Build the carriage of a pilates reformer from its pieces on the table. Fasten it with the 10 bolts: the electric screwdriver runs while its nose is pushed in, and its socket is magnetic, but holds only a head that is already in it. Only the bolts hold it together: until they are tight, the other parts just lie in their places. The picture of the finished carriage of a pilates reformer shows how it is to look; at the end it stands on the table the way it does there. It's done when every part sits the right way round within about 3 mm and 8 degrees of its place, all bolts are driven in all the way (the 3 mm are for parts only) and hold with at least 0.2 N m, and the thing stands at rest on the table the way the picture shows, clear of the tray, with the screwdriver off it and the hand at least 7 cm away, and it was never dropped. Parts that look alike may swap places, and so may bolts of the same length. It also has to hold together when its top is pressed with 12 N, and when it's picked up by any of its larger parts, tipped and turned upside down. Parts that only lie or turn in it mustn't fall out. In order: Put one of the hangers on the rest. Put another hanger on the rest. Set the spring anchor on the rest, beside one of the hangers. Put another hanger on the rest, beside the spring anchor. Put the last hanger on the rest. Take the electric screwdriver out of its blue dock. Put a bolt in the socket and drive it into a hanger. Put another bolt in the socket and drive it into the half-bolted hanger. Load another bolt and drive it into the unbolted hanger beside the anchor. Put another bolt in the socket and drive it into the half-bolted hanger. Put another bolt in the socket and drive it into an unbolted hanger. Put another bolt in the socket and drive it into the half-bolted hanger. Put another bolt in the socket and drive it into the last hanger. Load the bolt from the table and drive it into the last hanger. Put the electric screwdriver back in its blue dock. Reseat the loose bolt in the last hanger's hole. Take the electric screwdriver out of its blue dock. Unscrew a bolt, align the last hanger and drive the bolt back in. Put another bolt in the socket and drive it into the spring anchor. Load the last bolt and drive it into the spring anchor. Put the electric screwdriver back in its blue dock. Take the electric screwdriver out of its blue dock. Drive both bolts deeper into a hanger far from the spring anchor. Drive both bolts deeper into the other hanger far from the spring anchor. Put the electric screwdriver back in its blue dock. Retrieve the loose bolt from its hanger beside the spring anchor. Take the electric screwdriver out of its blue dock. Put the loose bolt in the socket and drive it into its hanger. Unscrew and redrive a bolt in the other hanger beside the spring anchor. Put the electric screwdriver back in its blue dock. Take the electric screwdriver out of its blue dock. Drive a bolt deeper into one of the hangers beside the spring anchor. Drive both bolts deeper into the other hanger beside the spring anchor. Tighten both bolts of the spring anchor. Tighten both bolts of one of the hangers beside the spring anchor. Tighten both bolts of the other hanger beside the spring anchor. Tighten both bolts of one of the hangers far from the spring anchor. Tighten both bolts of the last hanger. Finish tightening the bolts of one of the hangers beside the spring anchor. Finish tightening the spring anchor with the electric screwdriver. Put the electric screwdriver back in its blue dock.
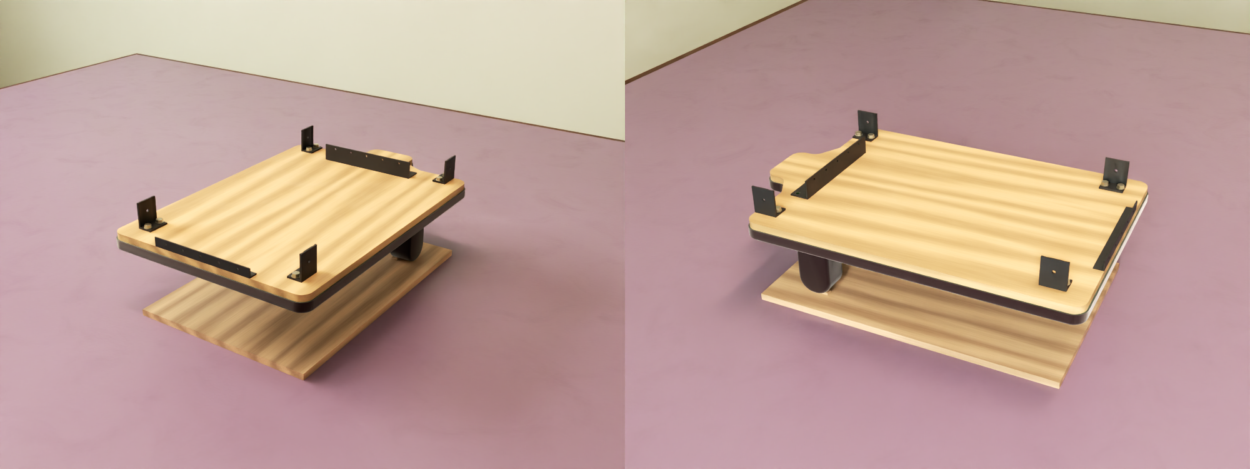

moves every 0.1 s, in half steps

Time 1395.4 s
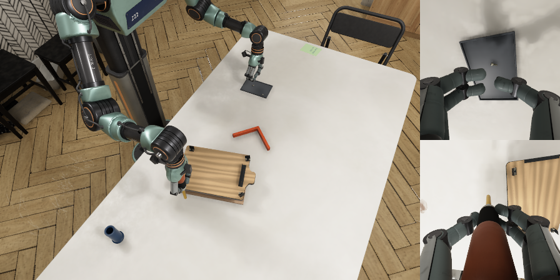C556 R468707347500600499529501596018t500478645i512515646m488513646e405669392 L545759519496598481561517578011t500514629i512487631m488486631e477684564

L498502504510418513500
L497502502510408513500
L500502503511402512500
L500500503511400512500
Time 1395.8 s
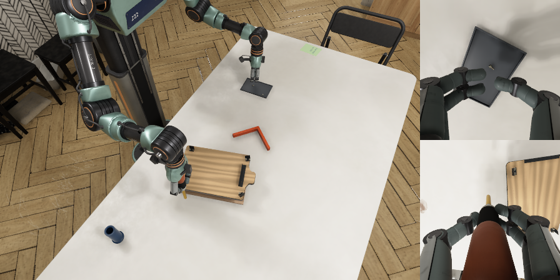C556 R468707347500600499529501596018t500478645i512515646m488513646e405669392 L545760519498599487499513599011t500514629i512487631m488486631e477685562

L500498503510400510500
L498500504509400508500
L498500504510400507500
L500500503509400506500
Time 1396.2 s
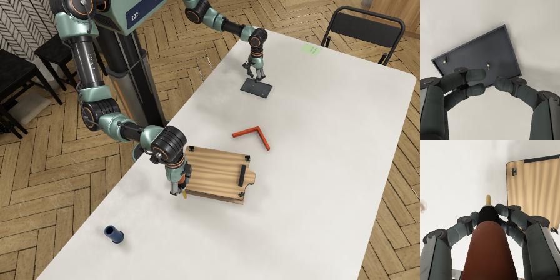C556 R468707347500600499529501596018t500478645i512515646m488513646e405669392 L545760519500600493435505575011t500514629i512487631m488486631e476685560

L500500503510400503500
L500500503510400503500
L500498503508410501500
L500498503506426501500
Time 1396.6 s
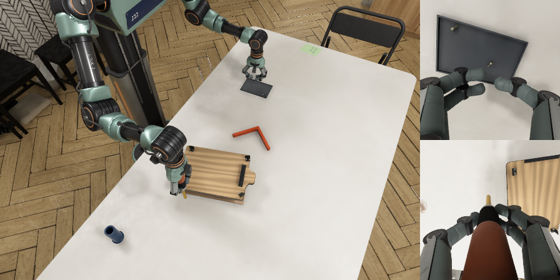C556 R468707347500600499529501596018t500478645i512515646m488513646e405669392 L545761520501600500402501519011t500514629i512487631m488486631e476686557

L498498504504446499500
L498498504502466499500
L498498504502484499500
hold
